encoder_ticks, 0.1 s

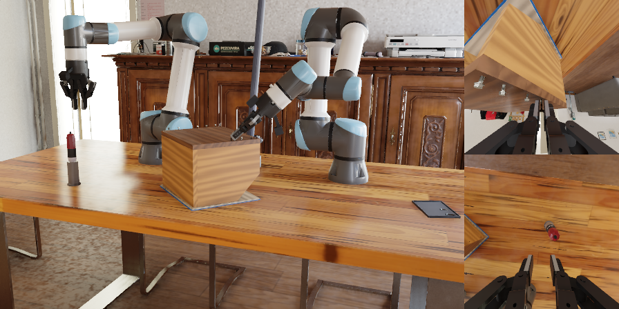R joints -27 -12 108 96 90 -33, 480 -482 302, 0 0 -100, 11 -99 0, 27. L joints 0 -7 130 140 46 113, 482 118 233, 20 -70 -69, 96 28 0, 6. Camera 1868 602 491, -92 -33 -22, -34 94 0
1743,1910,3272,3139,3075,1668,27,2047,1971,3530,3640,2567,3333,6

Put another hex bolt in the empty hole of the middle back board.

1743,1910,3272,3139,3075,1668,27,2047,1970,3530,3639,2567,3333,20
